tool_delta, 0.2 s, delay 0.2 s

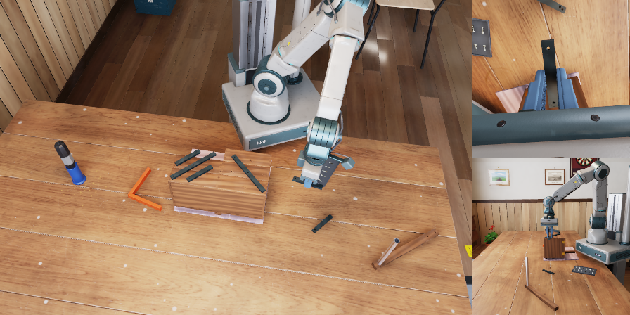R 219 956 636, -1 100 1, -35 0 -94, 13. Base. Camera 1937, 0 80 60, 100 0 0

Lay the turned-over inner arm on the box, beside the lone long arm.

R402534483499500537488 B500500500
